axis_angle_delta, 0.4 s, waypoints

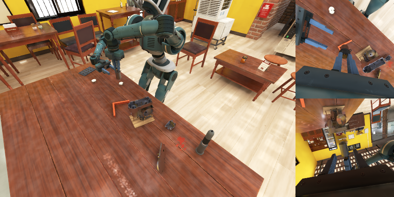R 450 -1 242, -13 99 -6, -99 -13 0, 52. L 445 76 303, 0 0 -100, -39 92 1, 16. Base. Camera 806 777 766, -48 -53 -70, -74 67 1

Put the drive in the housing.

right position: 0.7 -11.7 0.7; rotation: -0.99 -0.14 0.00 28.3
left position: 1.6 8.0 3.5; rotation: -0.01 0.00 1.00 17.5; gripper: 0.0
base: 0.0 0.0 0.0
